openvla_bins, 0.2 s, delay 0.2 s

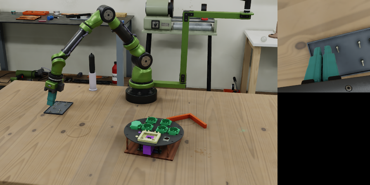R -427 48 1699, -26 88 39, 25 -33 91, 6. Camera 1466, 1 -93 -36

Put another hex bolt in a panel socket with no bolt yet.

144 133 98 112 108 133 37
